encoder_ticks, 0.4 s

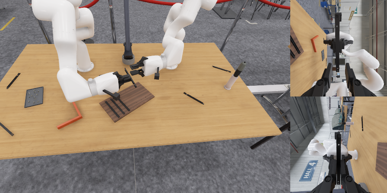R joints 28 25 -23 118 85 105 -53, 454 -25 994, -34 94 -2, 1 -2 -100, 9. L joints 70 -17 -49 160 124 61 -73, 388 26 996, 34 -94 0, 0 0 100, 32. Camera 1005 -18 1514, -63 11 -77, 11 99 6
2371,2332,1782,3390,3014,3241,1445,9,2846,1858,1486,3873,3461,2742,1216,32

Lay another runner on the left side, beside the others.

2398,2293,1764,3403,2962,3164,1448,0,2697,1664,1488,3945,3222,2579,1348,32
